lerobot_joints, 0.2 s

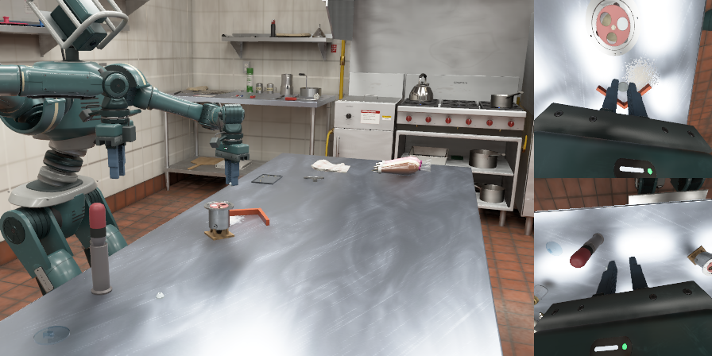R joints 126 67 -119 125 -76 86 44, 358 -278 260, 0 0 -100, -17 99 0, 23. L joints 67 34 -69 96 -108 99 -61, 480 149 151, 0 -1 -100, -88 47 0, 17. Torso joints 397. Base. Camera 1098 -1341 553, -31 92 -24, 95 32 1
{"right_j1.pos": 126.0, "right_j2.pos": 67.3, "right_j3.pos": -119.2, "right_j4.pos": 124.9, "right_j5.pos": -76.4, "right_j6.pos": 86.4, "right_j7.pos": 43.7, "right_grip.pos": 21, "left_j1.pos": 67.4, "left_j2.pos": 34.1, "left_j3.pos": -68.8, "left_j4.pos": 95.8, "left_j5.pos": -108.1, "left_j6.pos": 99.3, "left_j7.pos": -61.0, "left_grip.pos": 15, "t1.pos": 396.9, "forward.pos": 0.0, "left.pos": 0.0, "turn_left.pos": 0.0}

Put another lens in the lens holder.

{"right_j1.pos": 126.0, "right_j2.pos": 67.1, "right_j3.pos": -119.2, "right_j4.pos": 124.9, "right_j5.pos": -76.4, "right_j6.pos": 86.4, "right_j7.pos": 43.8, "right_grip.pos": 21, "left_j1.pos": 67.4, "left_j2.pos": 34.2, "left_j3.pos": -68.8, "left_j4.pos": 95.8, "left_j5.pos": -108.0, "left_j6.pos": 99.3, "left_j7.pos": -61.0, "left_grip.pos": 11, "t1.pos": 396.9, "forward.pos": 0.3, "left.pos": -25.9, "turn_left.pos": 0.0}
